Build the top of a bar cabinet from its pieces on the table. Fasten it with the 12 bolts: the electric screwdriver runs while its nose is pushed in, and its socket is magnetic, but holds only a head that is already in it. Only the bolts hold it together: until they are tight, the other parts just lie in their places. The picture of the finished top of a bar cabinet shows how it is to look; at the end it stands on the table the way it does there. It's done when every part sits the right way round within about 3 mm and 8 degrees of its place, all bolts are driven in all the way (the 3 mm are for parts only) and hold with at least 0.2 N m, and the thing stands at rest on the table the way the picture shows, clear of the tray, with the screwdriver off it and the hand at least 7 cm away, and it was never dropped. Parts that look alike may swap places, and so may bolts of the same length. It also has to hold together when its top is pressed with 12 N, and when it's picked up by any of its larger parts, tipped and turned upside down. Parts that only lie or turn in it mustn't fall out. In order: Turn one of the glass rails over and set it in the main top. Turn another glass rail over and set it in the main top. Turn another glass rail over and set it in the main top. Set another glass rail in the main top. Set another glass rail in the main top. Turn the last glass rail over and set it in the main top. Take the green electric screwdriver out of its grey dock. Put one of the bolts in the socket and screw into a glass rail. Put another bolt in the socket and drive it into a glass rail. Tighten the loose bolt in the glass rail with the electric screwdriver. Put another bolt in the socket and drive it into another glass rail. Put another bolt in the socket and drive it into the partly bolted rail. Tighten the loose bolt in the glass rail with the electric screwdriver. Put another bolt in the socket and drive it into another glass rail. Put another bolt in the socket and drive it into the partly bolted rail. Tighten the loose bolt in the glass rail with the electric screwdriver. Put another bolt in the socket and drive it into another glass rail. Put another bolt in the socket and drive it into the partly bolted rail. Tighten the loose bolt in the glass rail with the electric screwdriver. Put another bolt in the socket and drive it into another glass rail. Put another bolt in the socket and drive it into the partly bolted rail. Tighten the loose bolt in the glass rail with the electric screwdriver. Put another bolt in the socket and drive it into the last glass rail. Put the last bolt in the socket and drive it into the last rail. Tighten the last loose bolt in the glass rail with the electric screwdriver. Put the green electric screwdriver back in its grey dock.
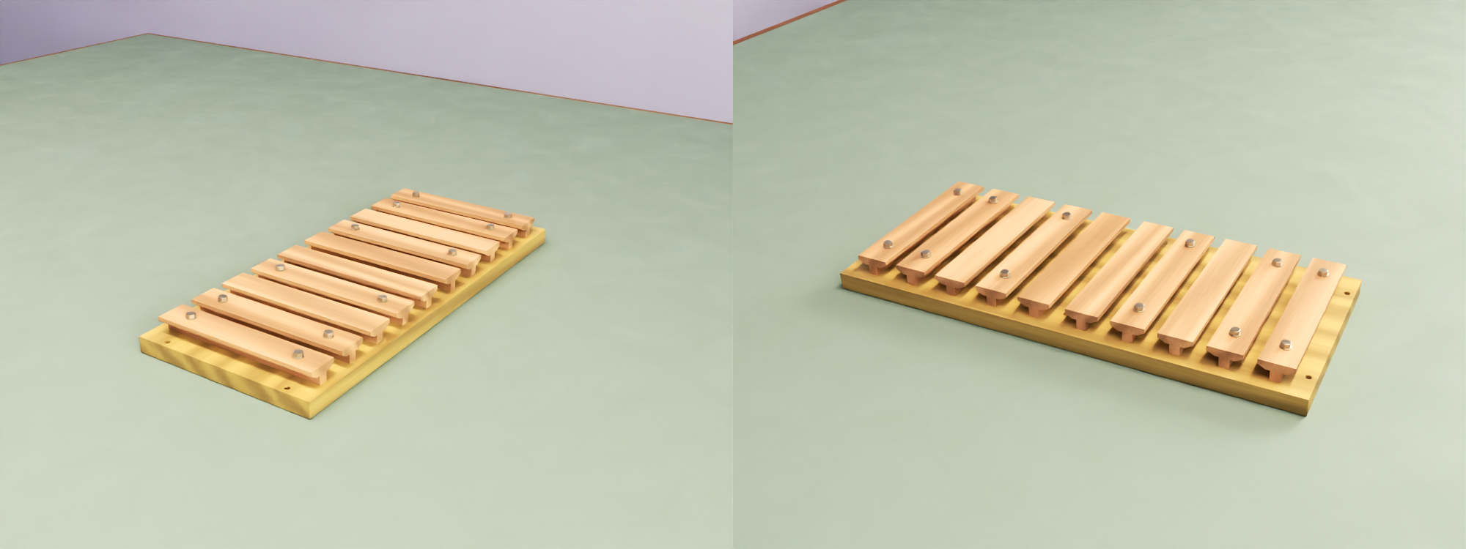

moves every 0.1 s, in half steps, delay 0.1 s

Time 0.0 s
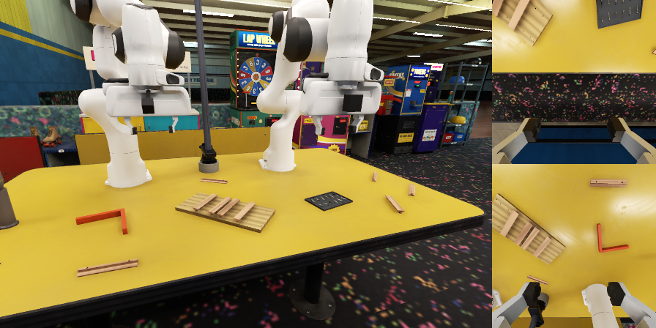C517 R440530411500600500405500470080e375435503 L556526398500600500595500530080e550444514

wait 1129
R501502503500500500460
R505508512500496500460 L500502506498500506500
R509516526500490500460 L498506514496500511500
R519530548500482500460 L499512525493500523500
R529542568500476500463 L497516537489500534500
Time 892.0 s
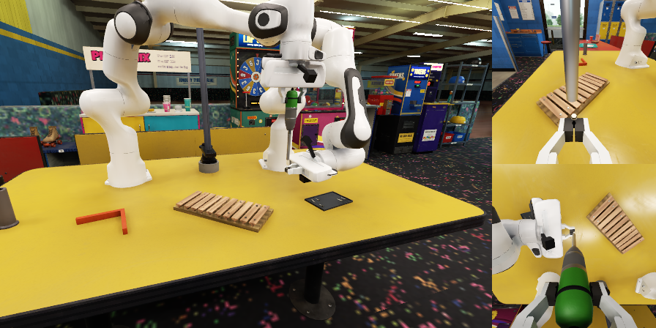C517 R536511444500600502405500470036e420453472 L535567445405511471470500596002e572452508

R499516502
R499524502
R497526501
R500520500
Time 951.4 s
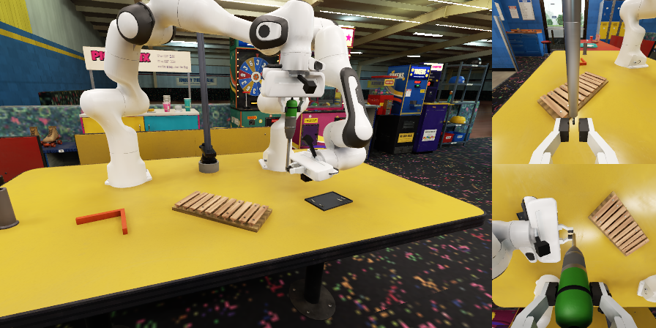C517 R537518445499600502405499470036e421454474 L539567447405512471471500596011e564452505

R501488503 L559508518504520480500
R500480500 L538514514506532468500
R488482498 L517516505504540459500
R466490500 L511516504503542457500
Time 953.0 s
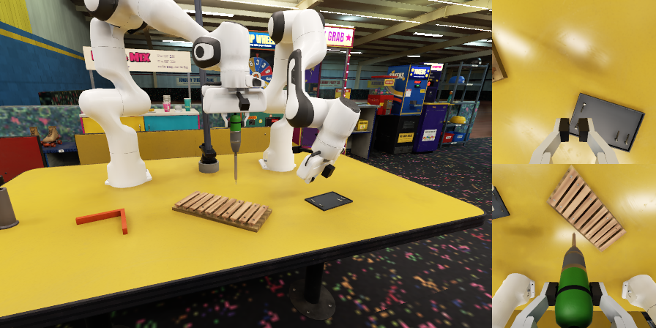C517 R491532448500600502405501469036e390436493 L558579451477595523571500570011e549443515

R430530503 L513520498467540473500
R446532504 L520530498469536478500
R467532505 L523536501476528484500
R487526502 L520534502486514491500
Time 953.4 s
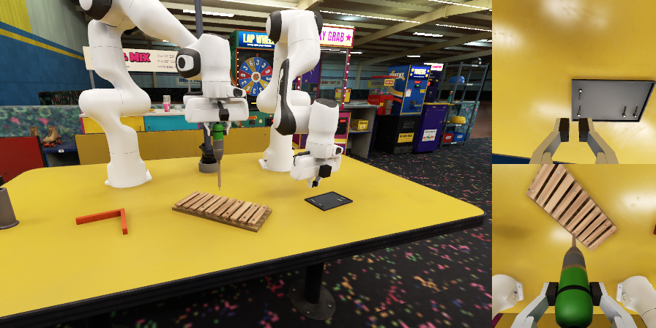C517 R477539449500600502405500469036e383435499 L562584450498600504588500548011e547443517

R496516501 L514524502
R500506500 L508514502498500499500
L502504501
hold
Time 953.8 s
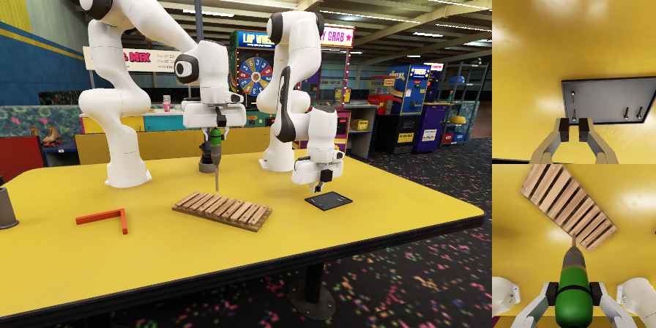C517 R476542449499600502405500469036e384435498 L564589450500600500590500545011e548445512

hold
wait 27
R496498499
R494500498
R496504499
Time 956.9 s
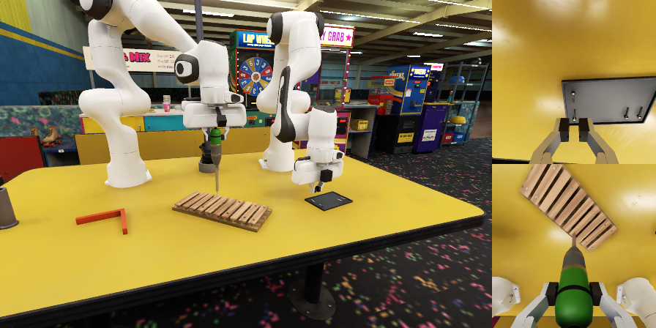C517 R476542449499600502405500469036e384435498 L564588450500600500589500545011e548445512

R500508500
R500506500
hold
hold
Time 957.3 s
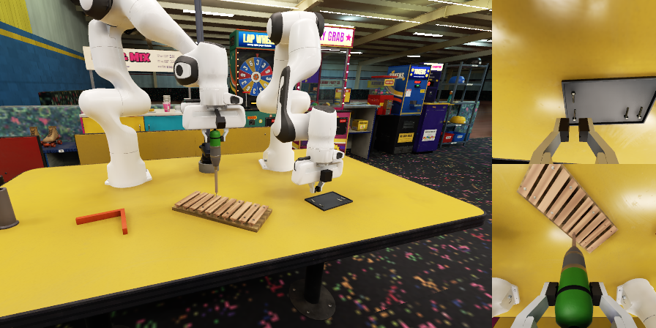C517 R476543449499600502405500469036e384435498 L564588450500600500590500545011e548445512

hold
hold
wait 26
R501500498
R501500496
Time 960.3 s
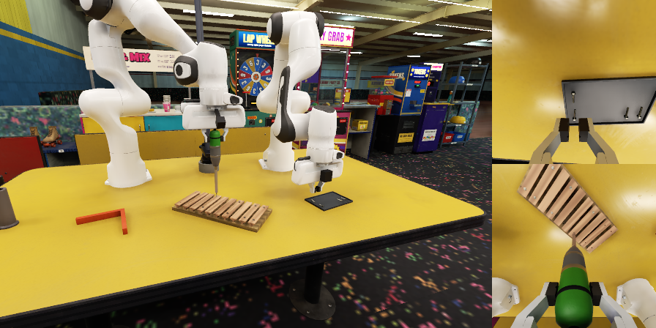C517 R476543448499600502405500469036e384435498 L564588450500600500590500545011e548445512

R501500496
hold
hold
R501502503
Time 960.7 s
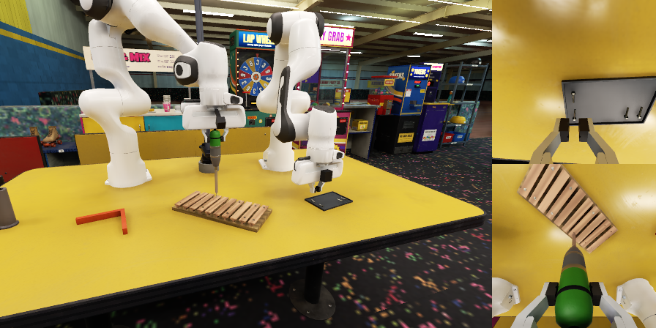C517 R476543448499600502405500469036e384435497 L564588450500600500590500545011e548445512

hold
R499502502
hold
hold
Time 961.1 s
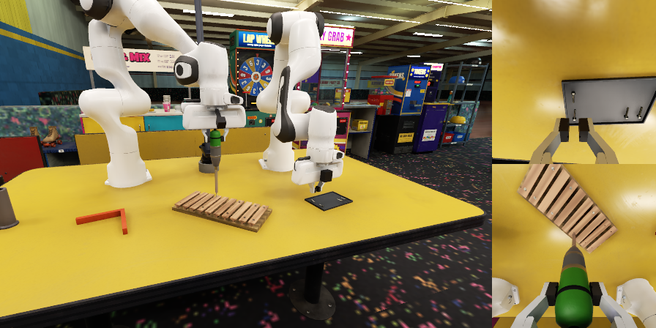C517 R476543448499600502405500469036e384435497 L564588450500600500590500545011e548445512

hold
hold
hold
hold
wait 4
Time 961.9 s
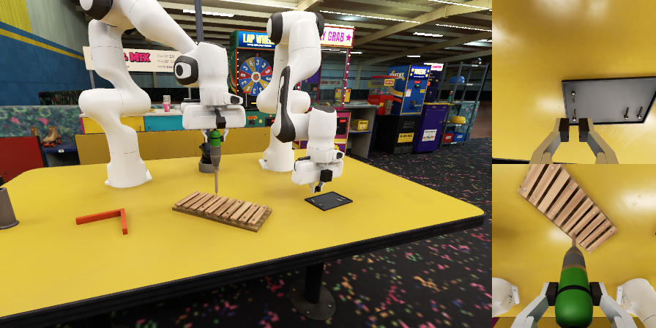C517 R476543448499600502405500469036e384435497 L564588450500600500590500545011e548445512

hold
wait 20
R503502499
R504502495
hold
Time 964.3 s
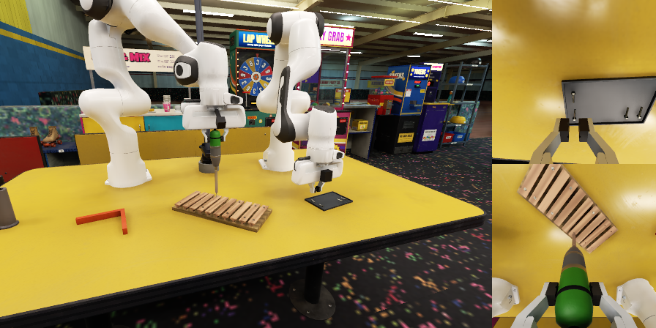C517 R476543448499600502405500469036e385435497 L564588450500600500589500545011e548445512

hold
R499498502
R499496504
hold
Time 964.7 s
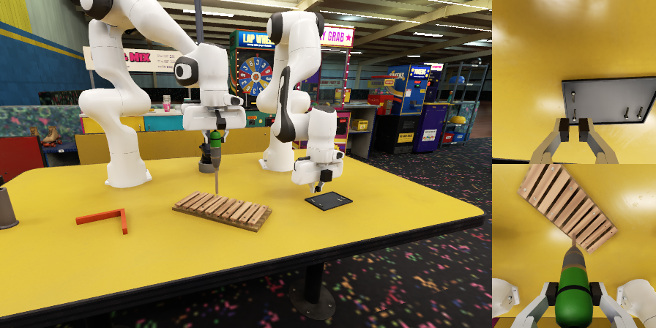C517 R476544448499600502405500469036e385435497 L564588450500600500590500545011e548445512

hold
R500498500
hold
hold
